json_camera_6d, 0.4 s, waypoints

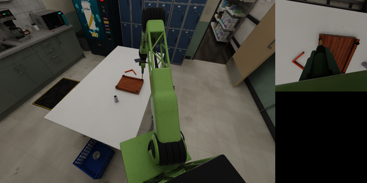R 61 -250 1223, 0 64 77, 4 76 -64, 27. Base. Head -19 50. Camera 964, 0 -64 -77
{"arm": {"position": [0.061, -0.250, 1.223], "rotation": [0.999, -0.033, 0.030, 0.045, 0.765, -0.643], "gripper": 0.027}, "base": [0.000, 0.000, 0.000], "head": [-0.335, 0.872]}

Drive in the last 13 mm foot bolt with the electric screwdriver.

{"arm": {"position": [0.061, -0.248, 1.223], "rotation": [0.999, -0.033, 0.030, 0.045, 0.765, -0.642], "gripper": 0.000}, "base": [0.000, 0.000, 0.000], "head": [-0.333, 0.872]}
